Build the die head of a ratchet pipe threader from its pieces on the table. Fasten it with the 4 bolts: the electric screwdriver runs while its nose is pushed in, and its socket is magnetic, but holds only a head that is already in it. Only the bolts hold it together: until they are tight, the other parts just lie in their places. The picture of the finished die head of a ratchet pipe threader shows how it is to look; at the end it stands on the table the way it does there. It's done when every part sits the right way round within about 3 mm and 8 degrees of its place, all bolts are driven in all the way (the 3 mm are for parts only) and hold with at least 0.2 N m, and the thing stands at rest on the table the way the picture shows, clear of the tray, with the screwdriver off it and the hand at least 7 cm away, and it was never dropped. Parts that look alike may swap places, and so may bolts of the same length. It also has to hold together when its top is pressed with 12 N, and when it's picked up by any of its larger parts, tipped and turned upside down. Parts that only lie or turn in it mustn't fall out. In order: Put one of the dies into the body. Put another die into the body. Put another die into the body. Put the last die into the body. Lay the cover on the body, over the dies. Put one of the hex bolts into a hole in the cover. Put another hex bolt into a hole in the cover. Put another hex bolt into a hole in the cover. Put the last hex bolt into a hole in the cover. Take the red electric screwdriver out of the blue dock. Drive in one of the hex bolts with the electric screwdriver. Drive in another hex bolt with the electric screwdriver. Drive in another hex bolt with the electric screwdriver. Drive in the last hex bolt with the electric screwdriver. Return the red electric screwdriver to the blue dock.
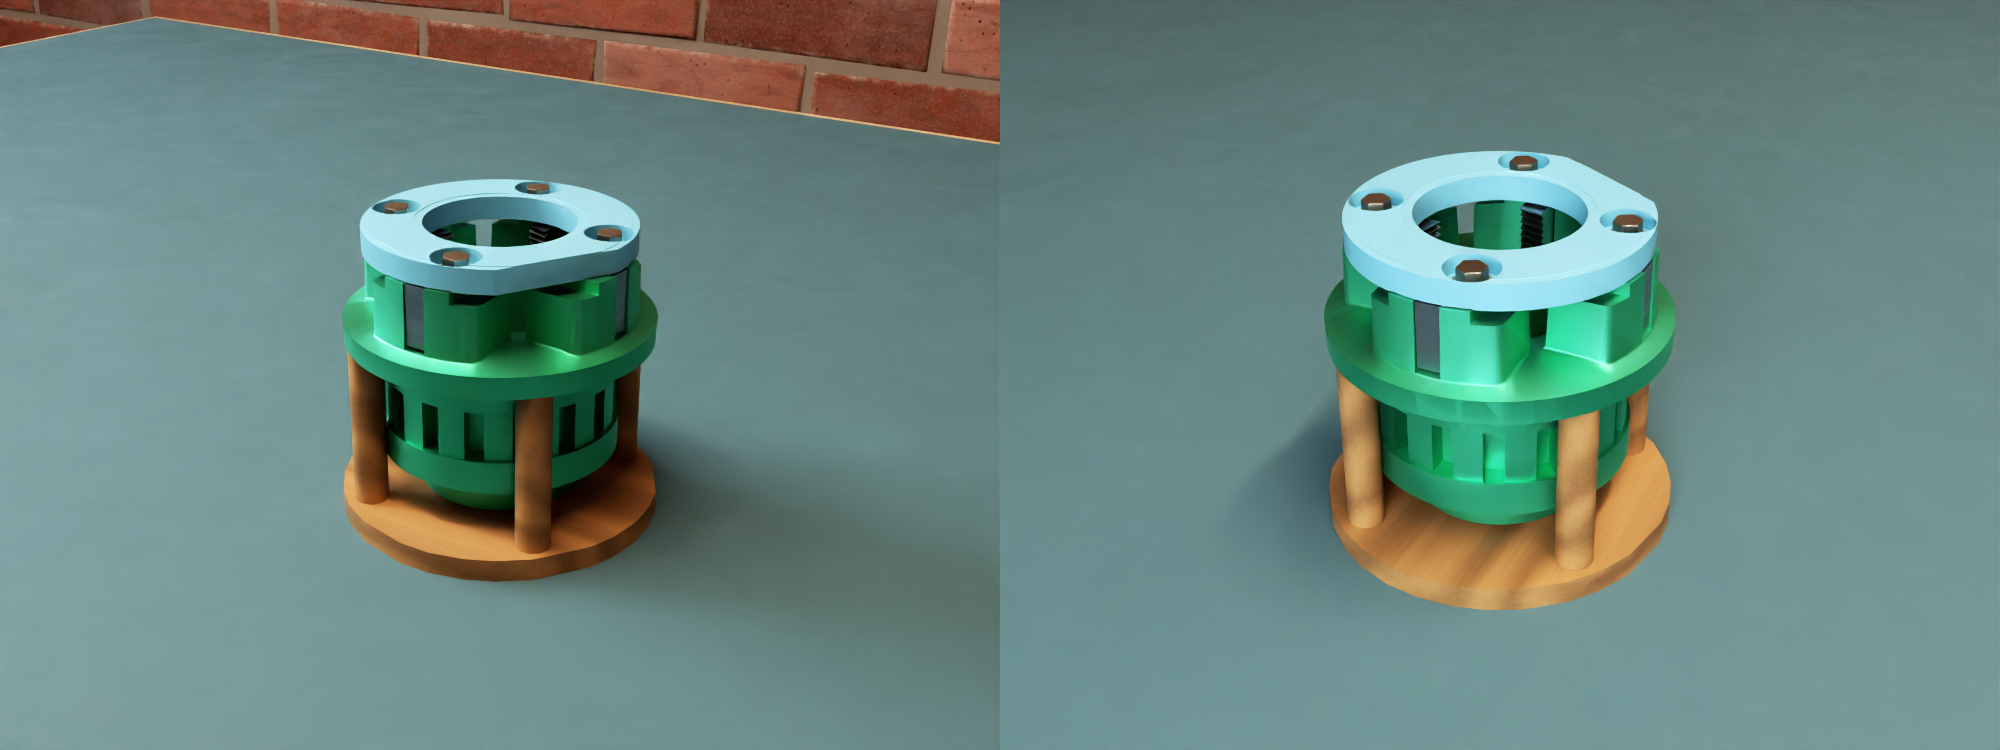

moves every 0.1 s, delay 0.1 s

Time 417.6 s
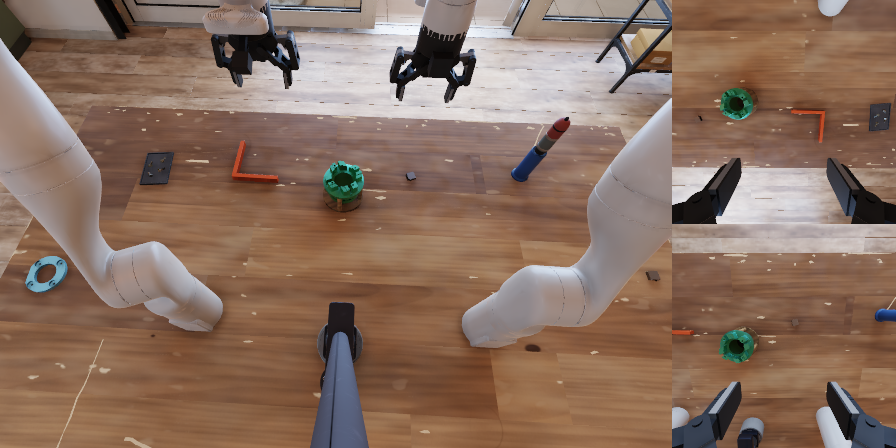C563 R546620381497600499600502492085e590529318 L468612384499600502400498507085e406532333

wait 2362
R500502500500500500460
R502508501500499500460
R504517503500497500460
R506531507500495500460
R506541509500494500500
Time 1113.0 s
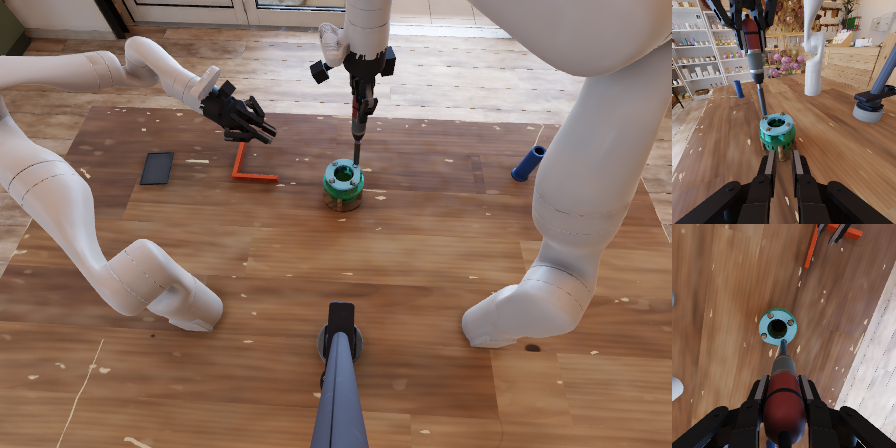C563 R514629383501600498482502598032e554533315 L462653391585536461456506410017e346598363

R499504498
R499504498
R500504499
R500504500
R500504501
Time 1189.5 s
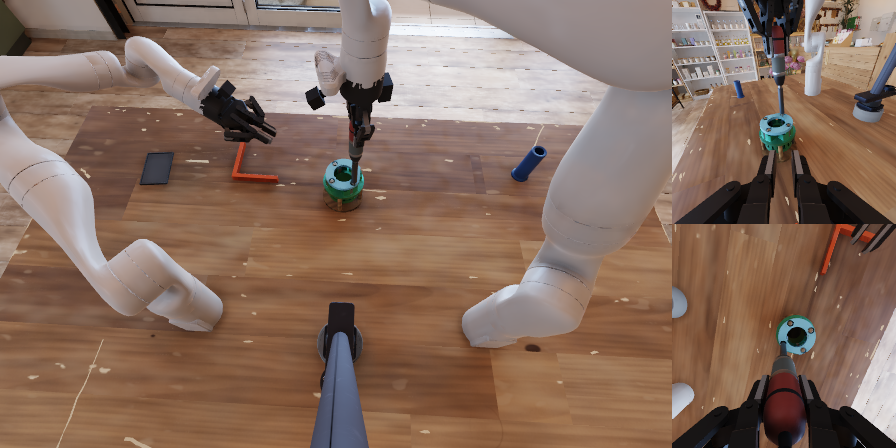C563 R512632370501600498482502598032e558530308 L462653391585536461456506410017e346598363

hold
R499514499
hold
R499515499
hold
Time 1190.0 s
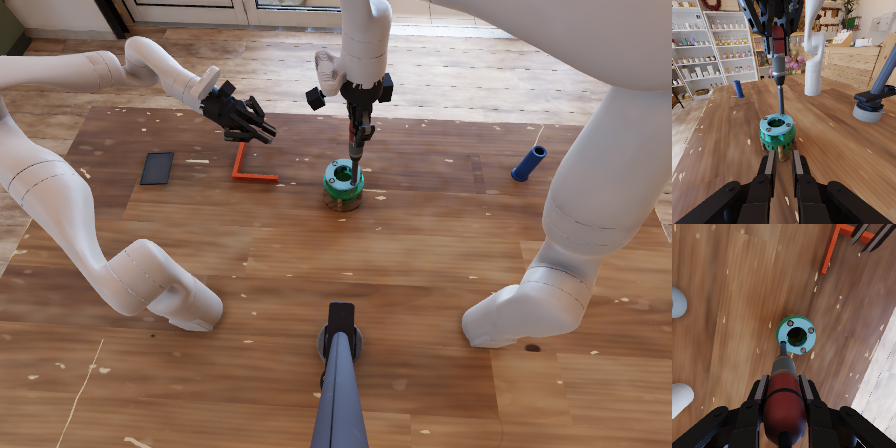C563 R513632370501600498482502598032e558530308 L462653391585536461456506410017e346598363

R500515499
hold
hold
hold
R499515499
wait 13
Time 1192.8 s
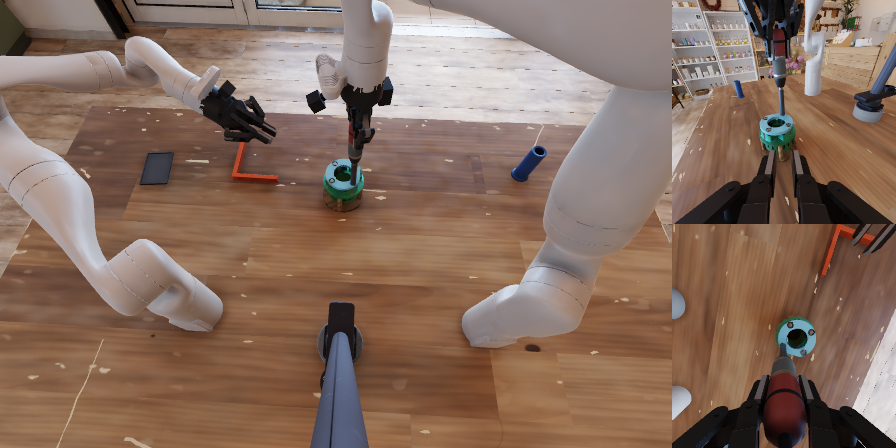C563 R512633370499600499482501598032e558530307 L462653391585536461456506410017e346598363

hold
hold
hold
hold
hold
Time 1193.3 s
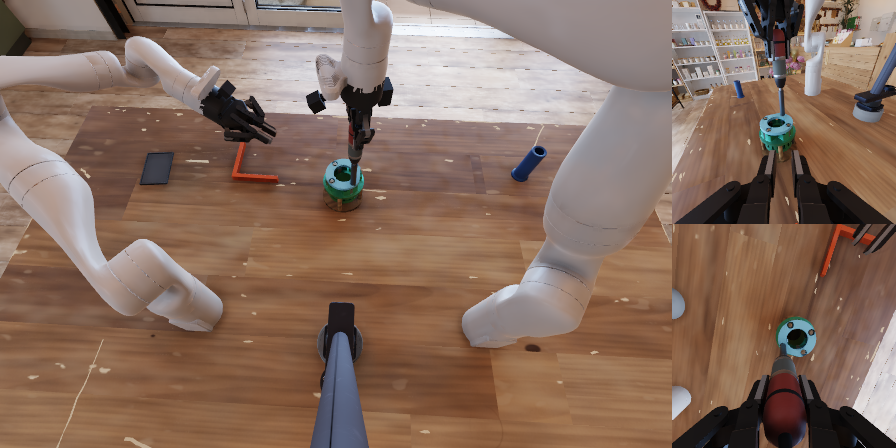C563 R512633370499600499482501598032e558530307 L462653391585536461456506410017e346598363

hold
hold
hold
hold
hold
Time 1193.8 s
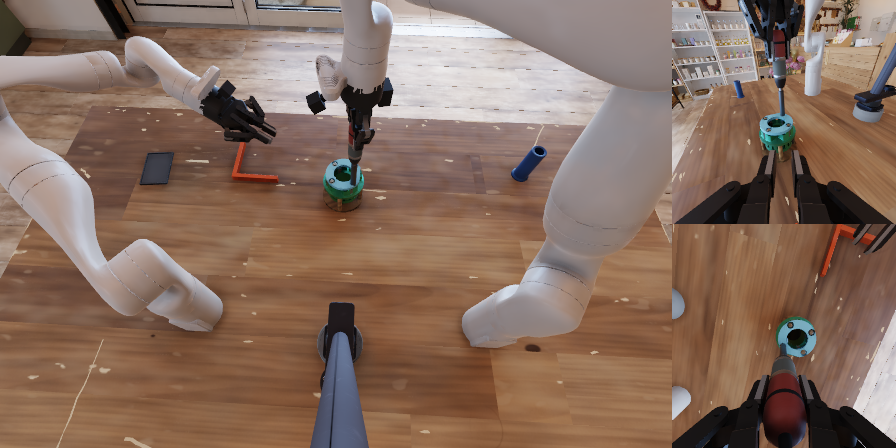C563 R512634370499600499482501598032e558530307 L462653391585536461456506410017e346598363

hold
hold
hold
hold
hold
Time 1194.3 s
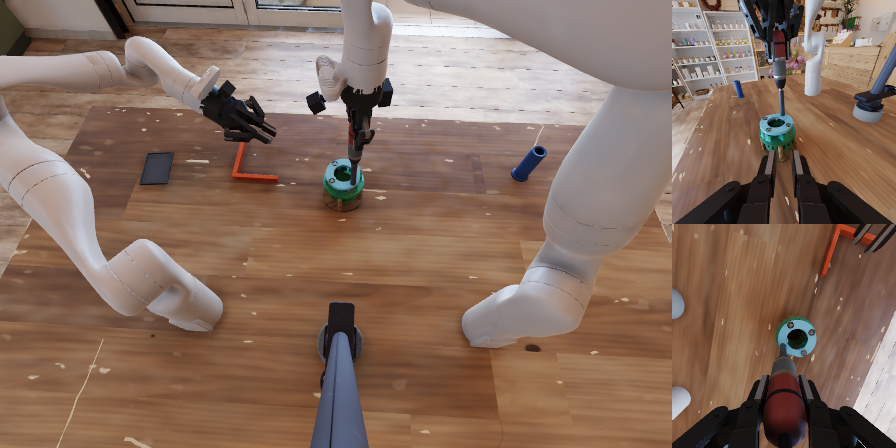C563 R512634370499600499482501598032e558530307 L462653391585536461456506410017e346598363

hold
hold
hold
hold
hold
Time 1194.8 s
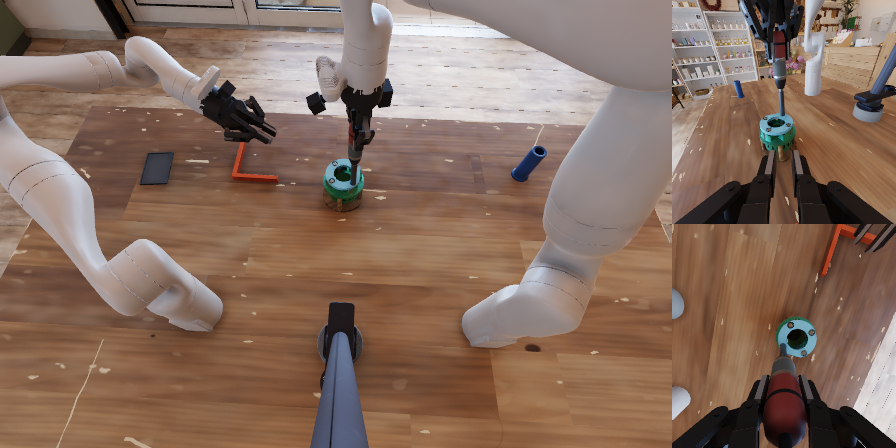C563 R512634370499600499482501598032e558530308 L462653391585536461456506410017e346598363

hold
hold
hold
hold
hold
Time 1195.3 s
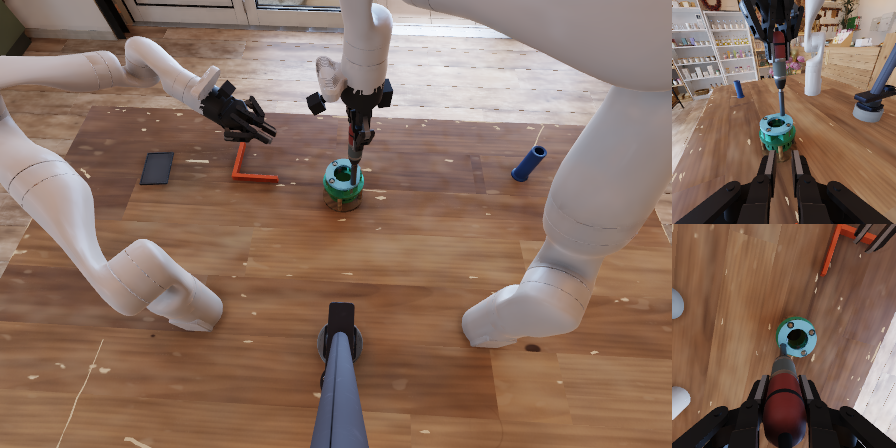C563 R512634369499600498481501598032e558530308 L462653391585536461456506410017e346598363

hold
hold
hold
hold
hold
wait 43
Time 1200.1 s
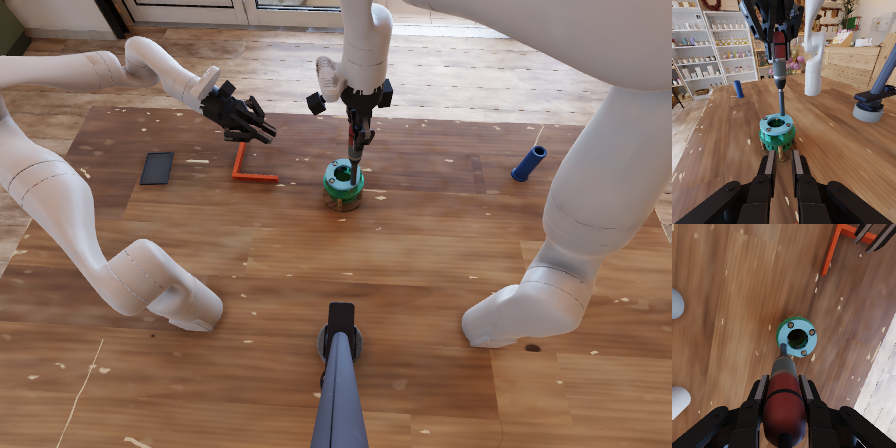C563 R512634370500600498482501598032e558530308 L462653391585536461456506410017e346598363

hold
hold
hold
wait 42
R500503500
R500500500
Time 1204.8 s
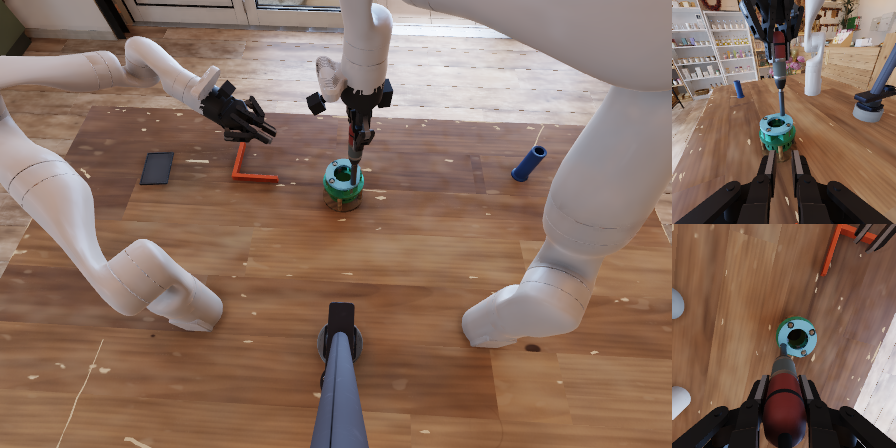C563 R512634370500600498482501598032e558530308 L462653391585536461456506410017e346598363

R501495500
R502489500
R504482501
R510477503
R522482505
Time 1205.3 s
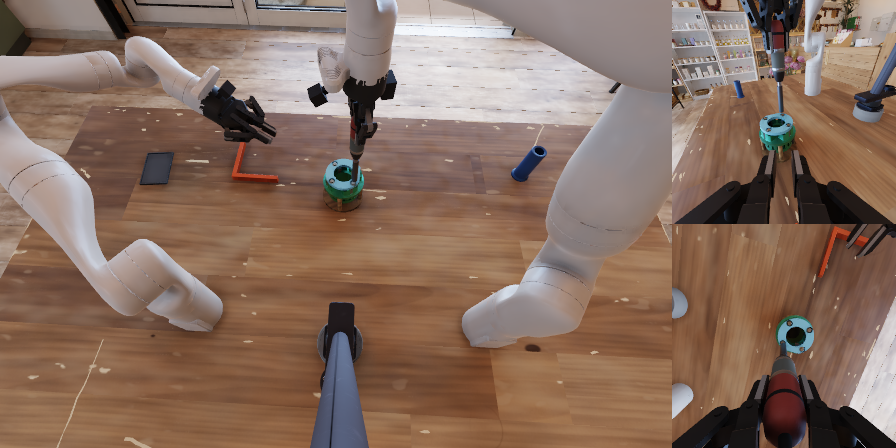C563 R513628370499600499482501598032e560529306 L462653391585535461456506410017e346598363

R535487508
R547493509
R552498510
R553498511
R552498511
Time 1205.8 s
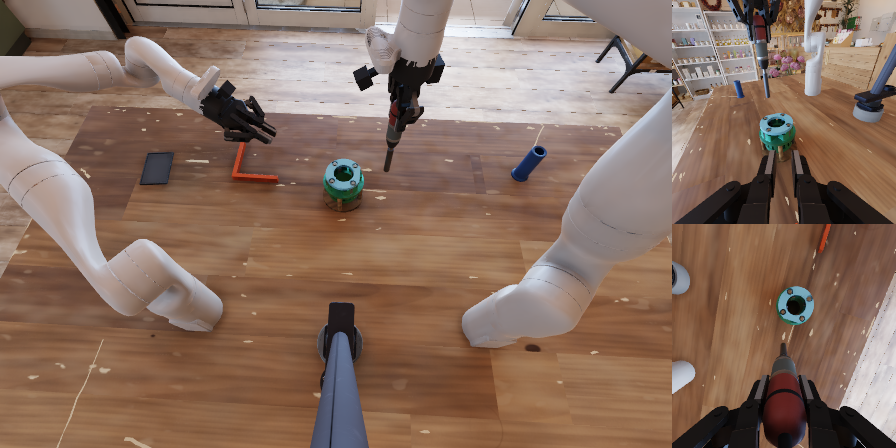C563 R535624374499600499482501598032e569527303 L462653391585535461456506410017e346598363

R552500511
R552500511
R552499511
R553498510
R553499510
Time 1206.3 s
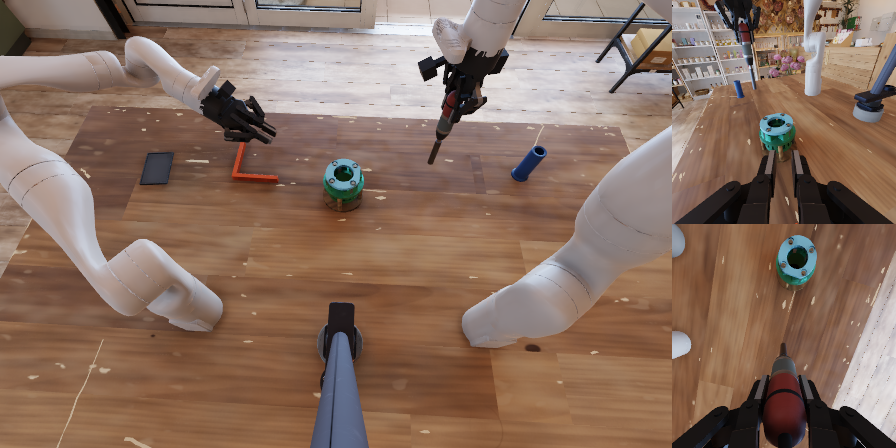C563 R563624379499600498482501598032e576525302 L462653391585536461456506410017e346598363

R552500509
R551499510
R552498511e501503513
R551497511
R552499510
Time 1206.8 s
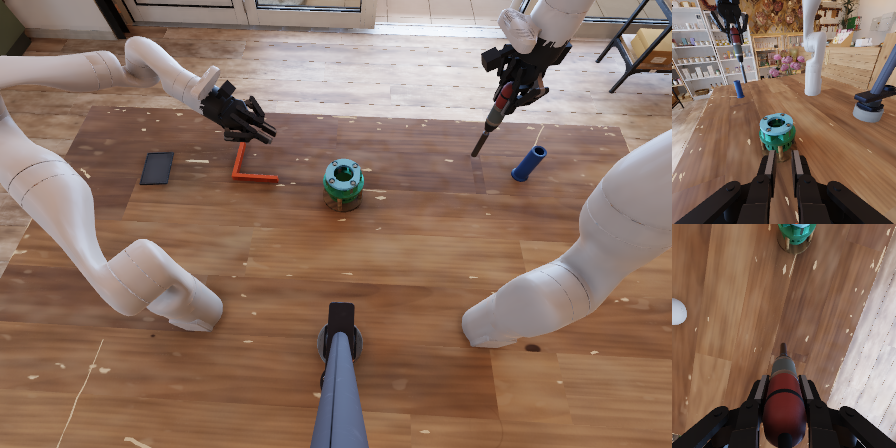C563 R591624384499600498482502598032e579526306 L462653391585536461456506410017e346598363

R552498511
R553499511
R552498512
R551499511
R549500510
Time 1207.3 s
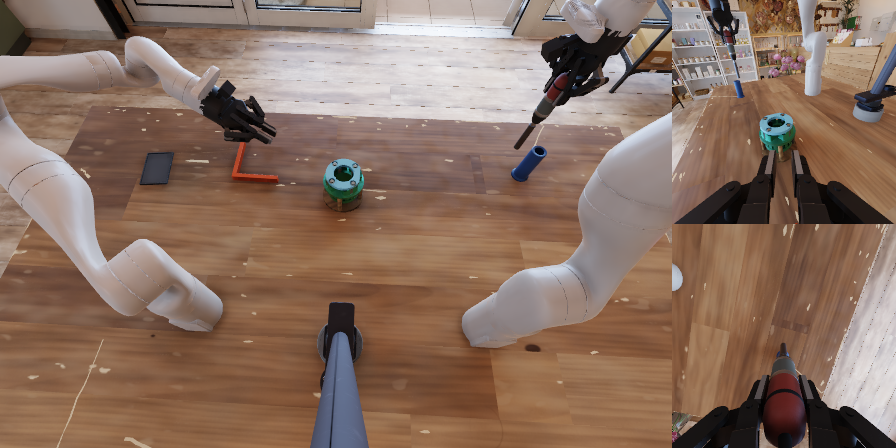C563 R619624390499600498482502598032e583529318 L462653391585536461456506410017e346598363

R545502508
R533507506
R521511504
R509511503
R503507501
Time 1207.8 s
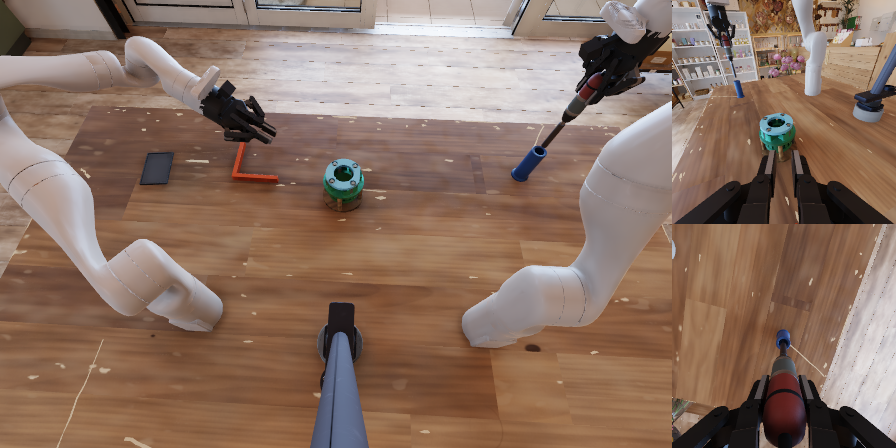C563 R637627393500600498482502598032e590534330 L462653391585536461456506410017e346598363

R500502500
hold
R499499500
hold
hold
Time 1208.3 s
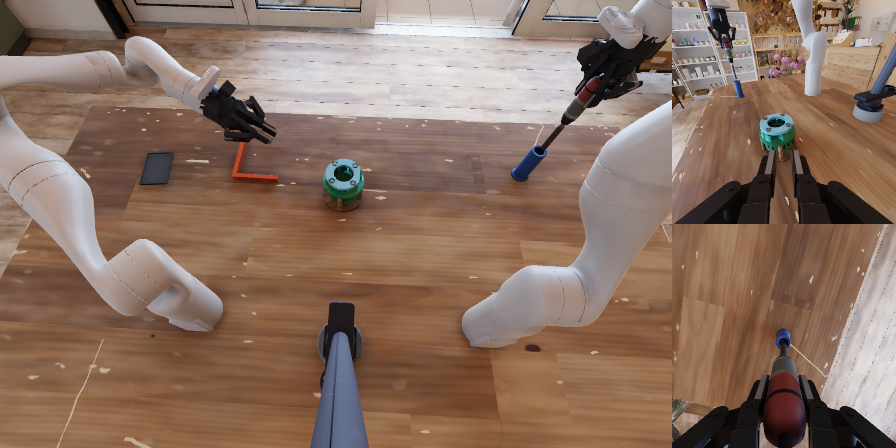C563 R637629393500600498482501598032e591534330 L462653391585536461456506410017e346598363

hold
R500499500500500501500
hold
hold
hold
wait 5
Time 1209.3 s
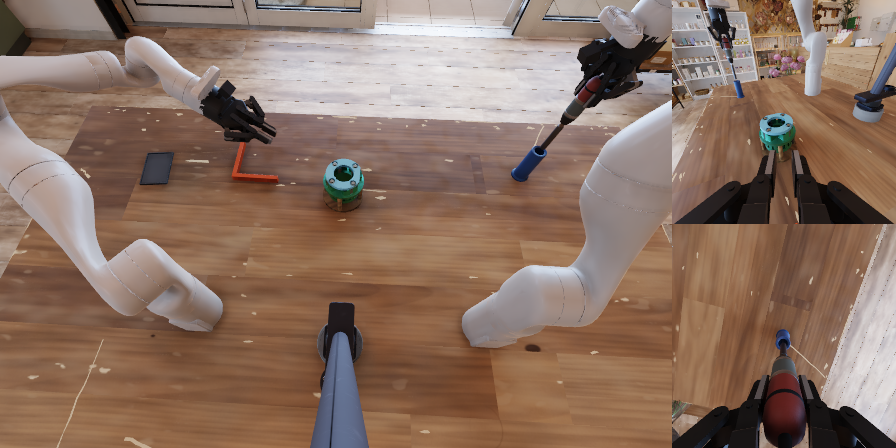C563 R637629393499600498482501598032e591534330 L462653391585536461456506410017e346598363

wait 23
R500500500
R500502500
R499507500
R499512499
R500518500
R500523500
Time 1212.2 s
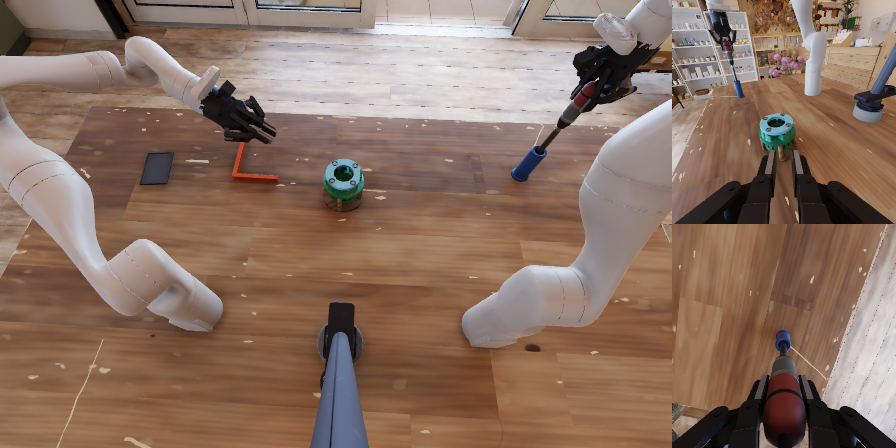C563 R637633393499600498482501598032e591534331 L462653391585536461456506410017e346598363

R500526500
R500526500
R500525501
R500525500
R500522500
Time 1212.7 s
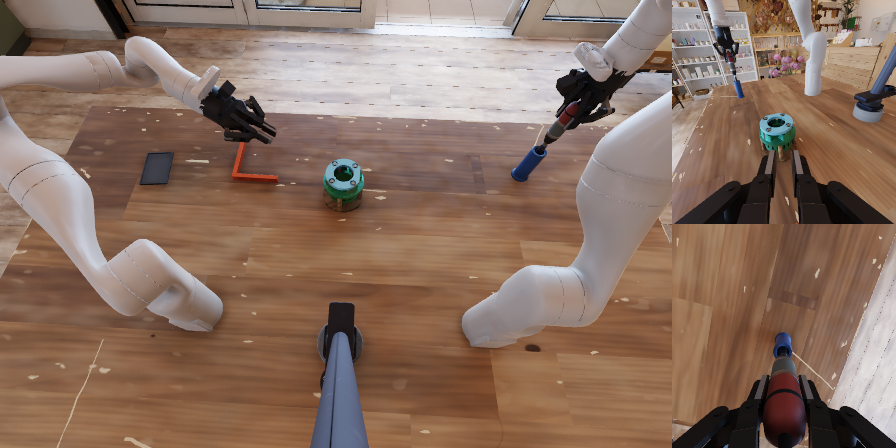C563 R637647393499600498482501598032e592537335 L462653391585536461456506410017e346598363

R500518499
R500515499
R500512499
R500508500
R499505500
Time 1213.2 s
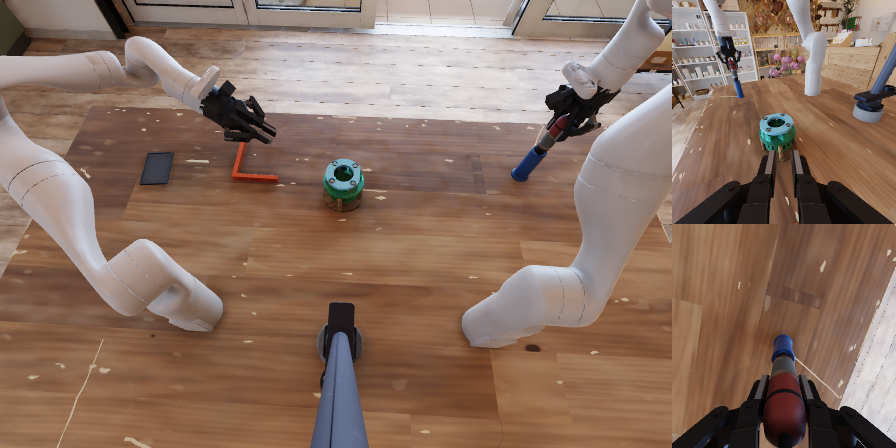C563 R637656393499600498482501598032e592539339 L462653391585536461456506410017e346598363

R500502500
R500502500500500499516
hold
hold
hold
